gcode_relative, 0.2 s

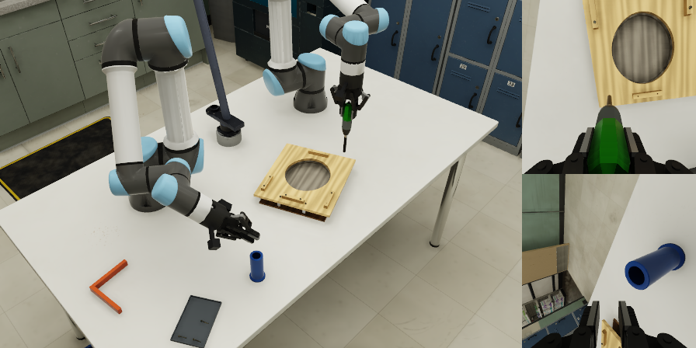R 551 -389 159, 56 54 -63, -58 -29 -76, 20. L 457 154 273, 2 -2 -100, -97 -26 -1, 30. Camera 1286 -1002 1202, -56 51 -65, 69 72 -3

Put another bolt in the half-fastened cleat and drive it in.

T1 G91 G1 X0.7 Y-21.5 Z-6.2 A4.9 B3.4 C-5.8 S20.0
T2 G91 G1 X0.0 Y0.0 Z0.0 A0.0 B0.0 C0.0 S18.4
